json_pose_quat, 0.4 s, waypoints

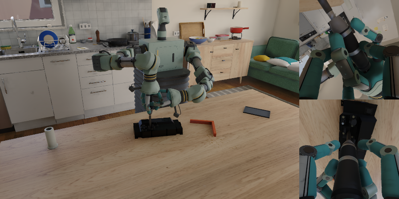R 512 -313 151, 0 1 -100, -77 63 1, 41, tips 0 -28 147, 25 14 146, -24 14 146. L 505 -308 186, -27 -96 -10, 96 -27 0, 20, tips 0 29 145, 7 -10 143, -9 -9 143. Base. Camera 1375 -708 625, -83 38 -41, 42 91 -1
{"right": {"position": [0.512, -0.313, 0.151], "rotation": [0.001, -0.428, 0.904, 0.007], "gripper": 0.041, "thumb": [0.000, -0.028, 0.147], "index": [0.025, 0.014, 0.146], "middle": [-0.024, 0.014, 0.146]}, "left": {"position": [0.505, -0.308, 0.186], "rotation": [0.406, 0.589, 0.449, -0.535], "gripper": 0.020, "thumb": [0.000, 0.029, 0.145], "index": [0.007, -0.010, 0.143], "middle": [-0.009, -0.009, 0.143]}, "base": [0.000, 0.000, 0.000]}

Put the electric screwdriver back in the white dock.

{"right": {"position": [0.513, -0.314, 0.150], "rotation": [-0.001, -0.427, 0.904, 0.006], "gripper": 0.031, "thumb": [0.000, -0.021, 0.145], "index": [0.017, 0.010, 0.144], "middle": [-0.017, 0.010, 0.144]}, "left": {"position": [0.505, -0.308, 0.184], "rotation": [0.405, 0.590, 0.450, -0.535], "gripper": 0.005, "thumb": [0.000, 0.001, 0.132], "index": [0.011, 0.011, 0.138], "middle": [-0.008, 0.010, 0.136]}}
